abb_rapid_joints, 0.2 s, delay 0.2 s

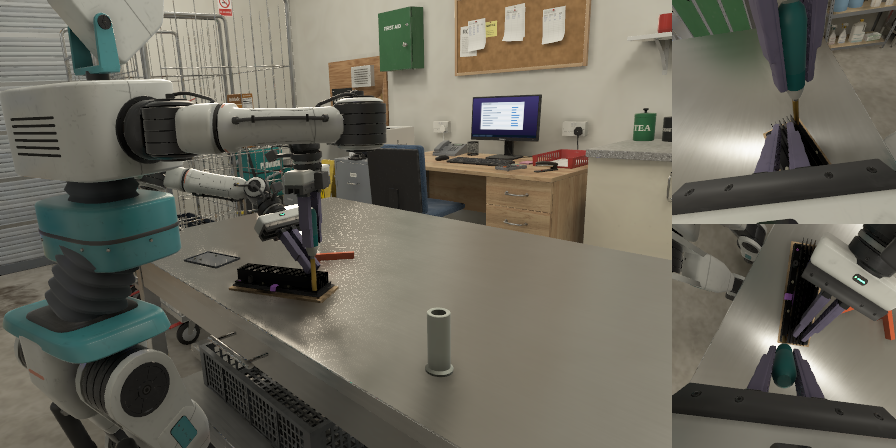R joints 88 59 -91 121 -93 87 -39, 385 -241 148, 0 1 -100, 98 18 0, 30. L joints 63 7 -88 73 -78 42 -51, 418 -204 67, -13 -75 -64, -98 18 0, 12. Torso joints 364. Base. Camera -490 -983 472, 77 59 -25, 59 -80 -6
T_ROB_R: MoveAbsJ [87.5,59.1,-91.5,120.6,-92.7,87.3,-38.7], vmax, fine, tool0;
T_ROB_R: g_MoveTo 30.2;
T_ROB_L: MoveAbsJ [63.1,6.6,-88.4,73.1,-78.0,41.9,-51.1], vmax, fine, tool0;
T_ROB_L: g_MoveTo 12.2;
Set_torso [363.7];
Set_base [0.0,0.0,0.0];

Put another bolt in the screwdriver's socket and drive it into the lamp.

T_ROB_R: MoveAbsJ [88.3,59.4,-90.8,120.9,-91.9,88.2,-38.6], vmax, fine, tool0;
T_ROB_R: g_MoveTo 0.0;
T_ROB_L: MoveAbsJ [63.2,6.6,-88.4,73.1,-78.0,42.0,-51.1], vmax, fine, tool0;
T_ROB_L: g_MoveTo 12.0;
